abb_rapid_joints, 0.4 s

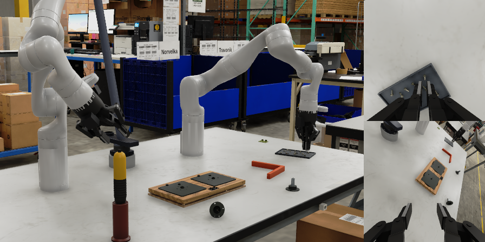R joints -23 22 14 112 -39 80 6, 379 -330 993, -1 69 -73, 77 46 43, 50. L joints -8 61 69 101 -63 67 23, 394 673 805, 0 0 -100, 96 -27 0, 8. Camera 1469 -1156 1275, -69 70 -18, 71 71 1
T_ROB_R: MoveAbsJ [-23.2,22.2,13.9,112.5,-38.7,79.8,5.7], vmax, fine, tool0;
T_ROB_R: g_MoveTo 50.0;
T_ROB_L: MoveAbsJ [-7.6,61.4,69.4,100.6,-63.2,67.1,23.3], vmax, fine, tool0;
T_ROB_L: g_MoveTo 8.2;

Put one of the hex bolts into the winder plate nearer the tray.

T_ROB_L: MoveAbsJ [-7.5,61.6,69.2,100.7,-63.6,66.8,22.7], vmax, fine, tool0;
T_ROB_L: g_MoveTo 9.0;
